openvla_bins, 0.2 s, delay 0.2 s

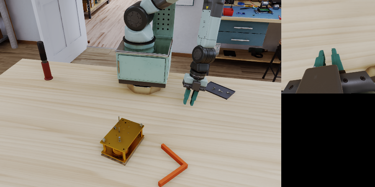R 216 36 1094, -20 88 43, -98 -20 -3, 21. Camera 719, 0 -83 -56

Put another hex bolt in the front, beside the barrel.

155 117 151 136 104 108 48
